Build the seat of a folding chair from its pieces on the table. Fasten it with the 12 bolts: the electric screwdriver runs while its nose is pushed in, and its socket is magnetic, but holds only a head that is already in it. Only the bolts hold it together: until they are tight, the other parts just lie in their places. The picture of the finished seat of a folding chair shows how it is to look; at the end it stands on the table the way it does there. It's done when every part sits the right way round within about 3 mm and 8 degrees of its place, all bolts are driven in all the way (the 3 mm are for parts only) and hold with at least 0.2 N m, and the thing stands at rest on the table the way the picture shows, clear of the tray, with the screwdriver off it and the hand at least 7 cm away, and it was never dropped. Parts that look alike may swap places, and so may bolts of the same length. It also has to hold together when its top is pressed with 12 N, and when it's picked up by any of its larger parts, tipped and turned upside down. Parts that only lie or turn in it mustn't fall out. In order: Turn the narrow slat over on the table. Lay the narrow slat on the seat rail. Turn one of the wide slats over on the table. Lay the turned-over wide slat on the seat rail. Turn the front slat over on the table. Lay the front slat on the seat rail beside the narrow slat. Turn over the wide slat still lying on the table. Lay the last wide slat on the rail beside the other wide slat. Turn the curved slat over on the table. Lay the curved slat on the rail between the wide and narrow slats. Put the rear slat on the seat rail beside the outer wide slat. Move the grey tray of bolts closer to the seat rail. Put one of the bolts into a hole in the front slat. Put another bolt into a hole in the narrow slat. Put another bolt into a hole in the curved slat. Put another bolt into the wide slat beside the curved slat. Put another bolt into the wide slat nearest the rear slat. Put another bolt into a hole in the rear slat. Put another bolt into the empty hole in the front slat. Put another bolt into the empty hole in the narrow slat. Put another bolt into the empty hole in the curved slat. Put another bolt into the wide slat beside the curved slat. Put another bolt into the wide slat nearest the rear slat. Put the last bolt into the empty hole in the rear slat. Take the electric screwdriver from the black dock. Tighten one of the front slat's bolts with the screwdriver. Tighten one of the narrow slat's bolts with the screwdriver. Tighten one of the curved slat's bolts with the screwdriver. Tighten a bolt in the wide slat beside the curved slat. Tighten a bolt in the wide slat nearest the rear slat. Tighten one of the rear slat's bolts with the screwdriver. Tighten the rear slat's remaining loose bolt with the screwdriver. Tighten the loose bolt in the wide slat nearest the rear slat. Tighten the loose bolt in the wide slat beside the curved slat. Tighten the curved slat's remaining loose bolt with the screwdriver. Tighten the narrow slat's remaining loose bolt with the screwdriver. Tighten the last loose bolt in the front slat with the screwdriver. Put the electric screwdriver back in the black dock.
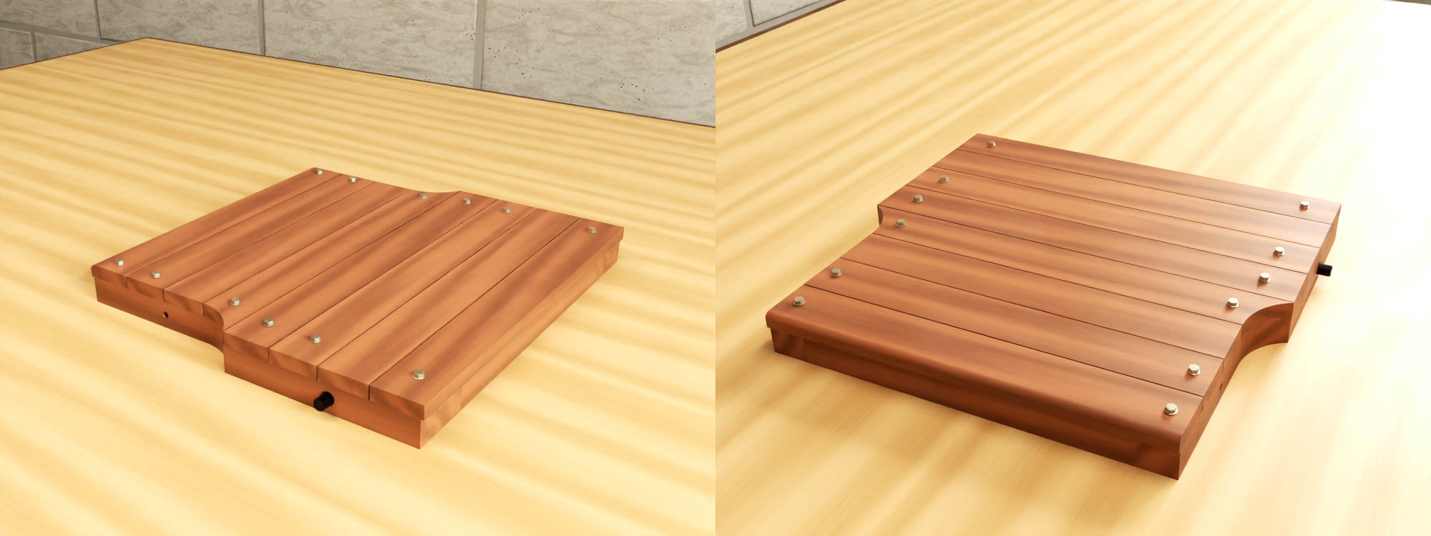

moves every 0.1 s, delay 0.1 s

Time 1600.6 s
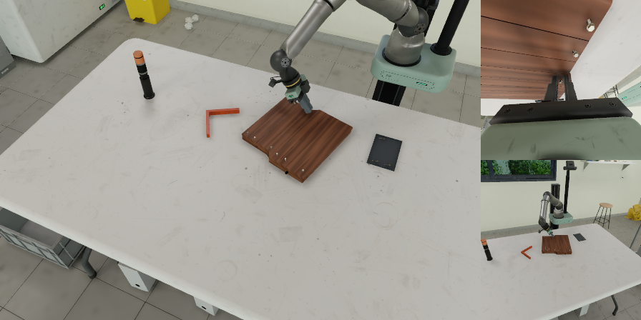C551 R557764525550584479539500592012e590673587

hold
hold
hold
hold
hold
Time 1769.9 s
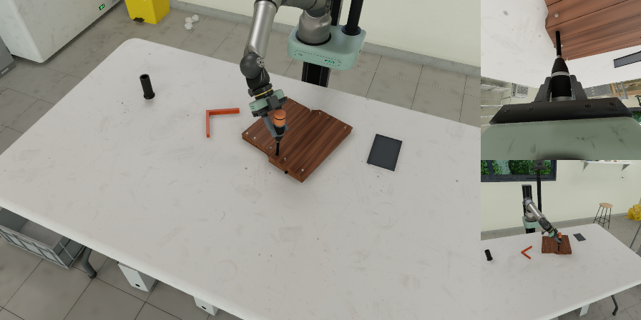C551 R524735468538574445582500557036e525678587

R500506499
hold
hold
hold
hold
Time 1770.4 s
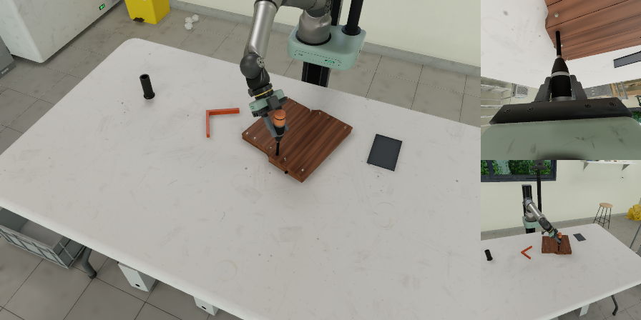C551 R524735468538574445582500557036e525678587

hold
hold
hold
hold
hold
hold
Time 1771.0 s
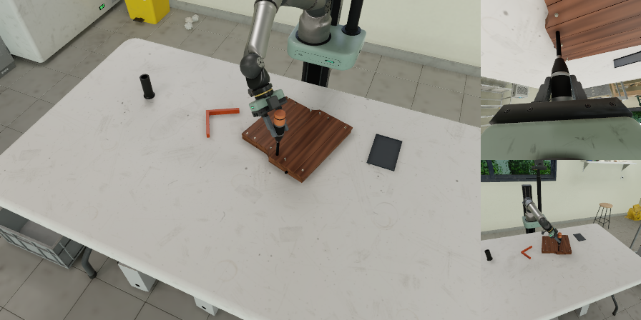C551 R524735468538574445582500557036e525678587

hold
hold
hold
hold
hold
hold
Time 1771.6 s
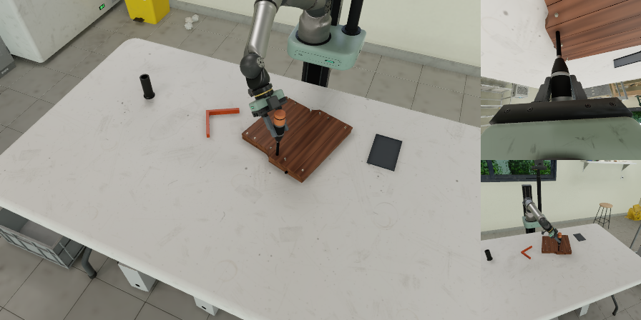C551 R524735468538574445582500557036e525678587

hold
hold
hold
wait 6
R501498500
R501486499
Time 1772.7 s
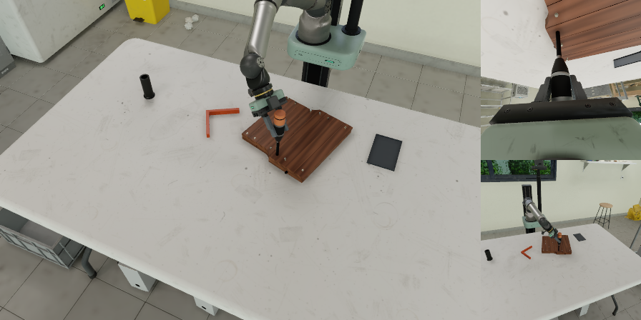C551 R524735468538574445582500557036e525678587

R501482499
R501482500
R503489498
R507494493
R511496489
